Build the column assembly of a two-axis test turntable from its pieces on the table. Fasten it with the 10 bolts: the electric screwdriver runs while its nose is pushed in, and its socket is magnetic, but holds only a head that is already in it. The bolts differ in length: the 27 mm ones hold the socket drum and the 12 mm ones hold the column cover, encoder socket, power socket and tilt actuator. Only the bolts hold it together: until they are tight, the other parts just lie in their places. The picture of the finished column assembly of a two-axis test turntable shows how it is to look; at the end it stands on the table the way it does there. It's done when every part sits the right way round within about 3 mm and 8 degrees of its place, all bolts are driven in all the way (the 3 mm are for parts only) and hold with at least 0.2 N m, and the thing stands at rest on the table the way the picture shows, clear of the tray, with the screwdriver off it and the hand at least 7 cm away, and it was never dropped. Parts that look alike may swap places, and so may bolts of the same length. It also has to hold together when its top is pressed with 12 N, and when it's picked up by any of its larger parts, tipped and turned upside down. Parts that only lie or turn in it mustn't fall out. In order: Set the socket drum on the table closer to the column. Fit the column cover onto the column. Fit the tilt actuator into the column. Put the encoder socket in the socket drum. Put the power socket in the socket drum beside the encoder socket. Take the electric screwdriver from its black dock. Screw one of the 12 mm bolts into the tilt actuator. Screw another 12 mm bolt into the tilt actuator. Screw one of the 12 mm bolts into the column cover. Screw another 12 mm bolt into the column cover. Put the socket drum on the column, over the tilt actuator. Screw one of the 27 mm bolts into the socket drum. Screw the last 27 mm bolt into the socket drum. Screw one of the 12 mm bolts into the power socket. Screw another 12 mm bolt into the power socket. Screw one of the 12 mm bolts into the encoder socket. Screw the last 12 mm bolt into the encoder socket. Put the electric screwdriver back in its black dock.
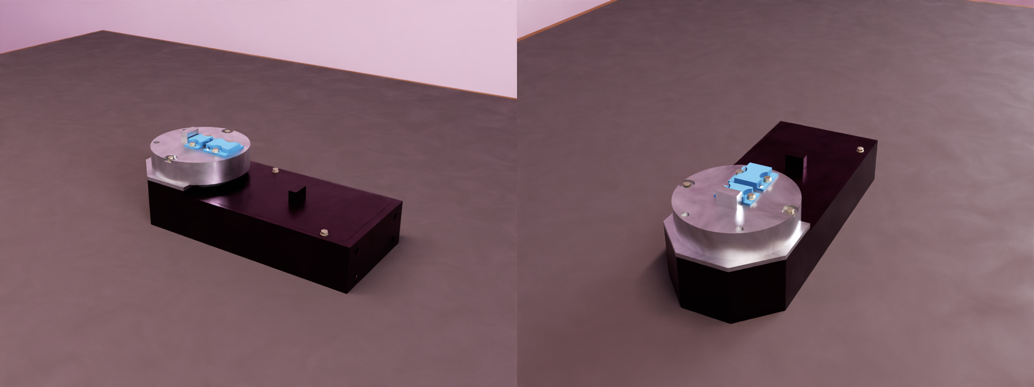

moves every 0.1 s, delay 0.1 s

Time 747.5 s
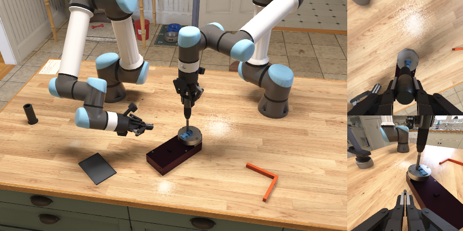C539 R473727509584545532536500407002 L512697510501600500577500437030

hold
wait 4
L500500500
L500495499
L498490499500502501500
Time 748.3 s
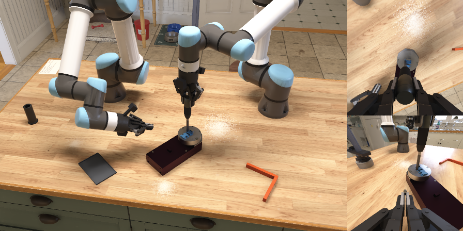C539 R473727509584545532536500407002 L512696510500600500577500437030

L494484499500504501500
L485483501500510500500
L474486503500518500500
L464488504500524500500
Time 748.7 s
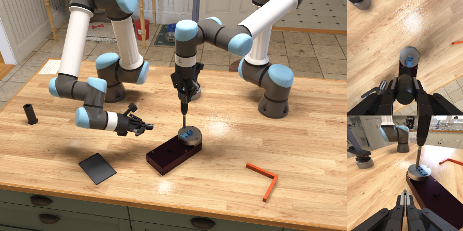C539 R473727509583545532536500407002 L508690510500600500570500428030

L458488503500528501500
L457487503500529501500
L458485503500529501500
L461486503500527501500
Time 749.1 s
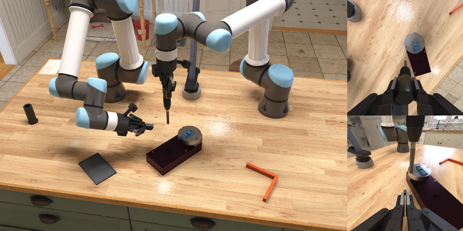C539 R473727509583545532536500407002 L490685512500600500533500406030

L465490502500523501500
L474498501500517501500
L487505500500509501500
L495506499500504501500
